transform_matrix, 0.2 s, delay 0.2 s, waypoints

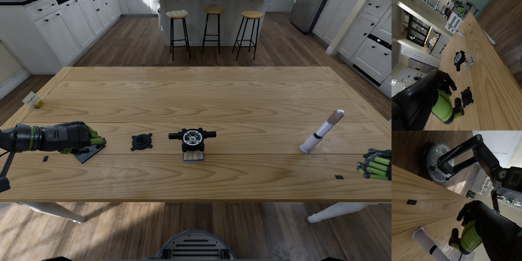R 360 -532 148, 72 44 -54, -65 70 -30, 10, tips 18 29 106, 18 65 108, 6 43 74, -10 41 66, -21 39 59. L 371 315 187, 35 -5 -94, -30 94 -16, 9, tips 17 -30 106, 18 -65 108, 7 -43 74, -10 -41 66, -22 -39 59. Base. Head 0 50. Camera 97 -1 602, 64 0 -77, 0 -100 0
right matrix: -0.243 -0.653 0.718 0.360 -0.568 0.696 0.440 -0.532 -0.787 -0.300 -0.539 0.148; gripper: 0.010; thumb: 0.018 0.029 0.106; index: 0.018 0.065 0.108; middle: 0.006 0.043 0.074; ring: -0.010 0.041 0.066; little: -0.021 0.039 0.059
left matrix: -0.890 -0.296 0.347 0.371 -0.332 0.942 -0.047 0.315 -0.313 -0.157 -0.937 0.187; gripper: 0.009; thumb: 0.017 -0.030 0.106; index: 0.018 -0.065 0.108; middle: 0.007 -0.043 0.074; ring: -0.010 -0.041 0.066; little: -0.022 -0.039 0.059
base: 0.000 0.000 0.000
head: 0.000 0.871

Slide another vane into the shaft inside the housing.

right matrix: -0.242 -0.656 0.715 0.361 -0.568 0.693 0.443 -0.533 -0.787 -0.299 -0.540 0.148; gripper: 0.009; index: 0.018 0.064 0.108; little: -0.021 0.040 0.058
left matrix: -0.845 -0.514 0.146 0.348 -0.518 0.855 0.012 0.369 -0.131 -0.066 -0.989 0.192; gripper: 0.010; thumb: 0.017 -0.029 0.106; index: 0.017 -0.065 0.108; ring: -0.010 -0.040 0.065
